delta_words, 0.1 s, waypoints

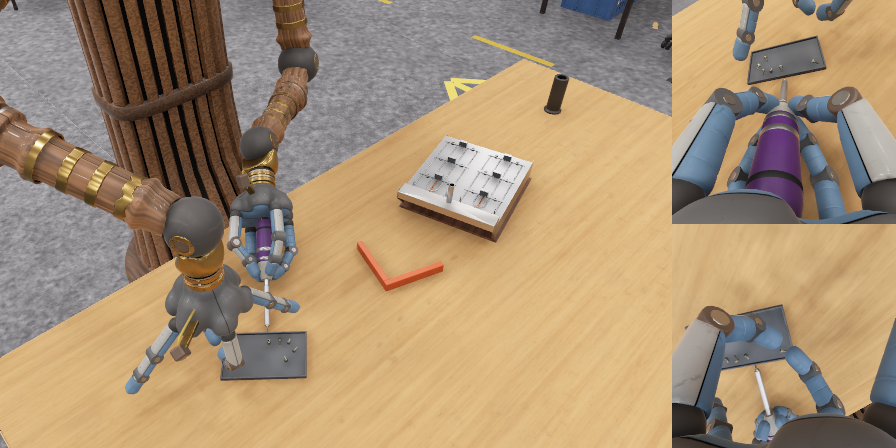R -192 813 573, -1 100 0, -56 -1 83, 13, tips 0 -16 163, 146 0 157, 0 16 163, -144 0 160. L -133 822 760, 10 41 -91, -84 -46 -29, 19, tips 0 20 177, 21 0 177, 0 -18 177, -17 0 177. Base. Camera 1630, 0 68 74, 100 0 0

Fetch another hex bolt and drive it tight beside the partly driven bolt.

R near 1 close 1t500500500i500500500m500499500r497500497 L near 5 tipaway 0 close 15t503483490i469501479m503525483r520499488 B500500500
